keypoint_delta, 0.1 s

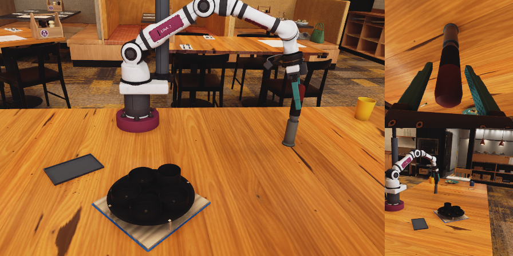R 387 352 957, 30 95 -11, 37 -1 93, 60. Camera 519, 2 44 90, 100 -4 0

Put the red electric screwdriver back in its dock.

R500473500
